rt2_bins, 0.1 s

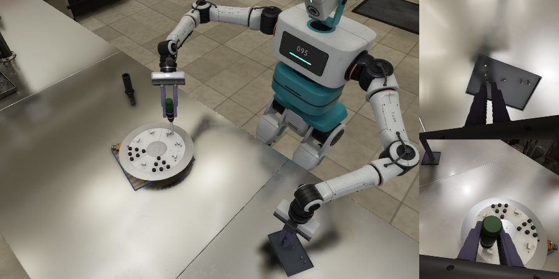R 589 -238 178, 42 57 -71, 80 -59 0, 30. L 561 375 27, 10 1 -99, -14 99 0, 10. Base. Camera 1029 515 1025, -43 -49 -76, -77 64 1

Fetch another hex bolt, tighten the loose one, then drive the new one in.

0 128 128 128 128 128 128 254 128 128 128 128 128 128 235 128 128 128
